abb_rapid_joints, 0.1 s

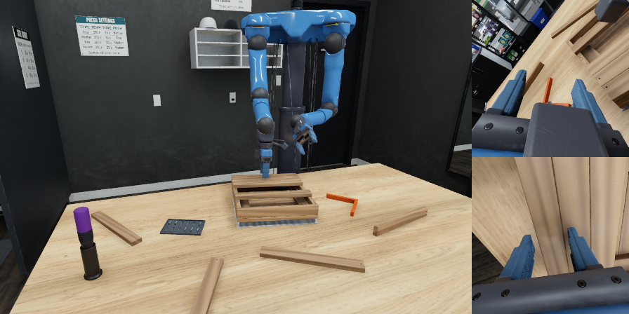R joints -12 35 45 0 -80 86, 610 -102 864, 0 0 -100, 96 28 0, 50. L joints -35 -6 96 -66 -52 20, 540 86 986, 92 23 -32, -11 -63 -77, 70. Torso joints 794. Base. Camera 1814 15 1317, -93 -20 -30, -20 98 -1
T_ROB_R: MoveAbsJ [-12.1,34.6,45.2,0.1,-79.5,85.9], vmax, fine, tool0;
T_ROB_R: g_MoveTo 50.3;
T_ROB_L: MoveAbsJ [-35.2,-6.3,96.5,-65.8,-52.2,20.0], vmax, fine, tool0;
T_ROB_L: g_MoveTo 69.8;
Set_torso [793.6];
Set_base [0.0,0.0,0.0];

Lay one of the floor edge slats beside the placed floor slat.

T_ROB_R: MoveAbsJ [-12.0,34.6,45.2,0.1,-79.7,85.9], vmax, fine, tool0;
T_ROB_R: g_MoveTo 48.7;
Set_base [-0.1,0.1,0.0];
